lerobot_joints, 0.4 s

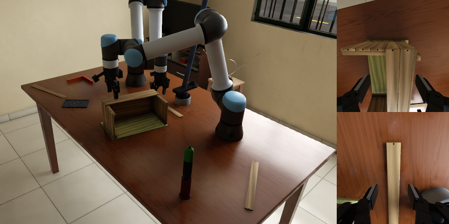R joints 56 -10 144 134 90 -28, 118 -92 829, 0 0 -100, -99 10 0, 58. L joints 32 19 89 107 89 20, 503 -16 967, -2 0 -100, -20 -98 1, 83. Camera 1223 1163 1638, -60 -63 -49, -74 67 4
{"right_j1.pos": 56.3, "right_j2.pos": -10.4, "right_j3.pos": 144.5, "right_j4.pos": 134.2, "right_j5.pos": 89.9, "right_j6.pos": -27.8, "right_grip.pos": 68, "left_j1.pos": 31.7, "left_j2.pos": 18.6, "left_j3.pos": 88.8, "left_j4.pos": 106.6, "left_j5.pos": 89.0, "left_j6.pos": 20.1, "left_grip.pos": 98}

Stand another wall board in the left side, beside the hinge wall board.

{"right_j1.pos": 56.5, "right_j2.pos": -4.9, "right_j3.pos": 147.5, "right_j4.pos": 143.4, "right_j5.pos": 89.8, "right_j6.pos": -27.6, "right_grip.pos": 52, "left_j1.pos": 31.7, "left_j2.pos": 18.6, "left_j3.pos": 88.8, "left_j4.pos": 106.6, "left_j5.pos": 89.0, "left_j6.pos": 20.1, "left_grip.pos": 98}
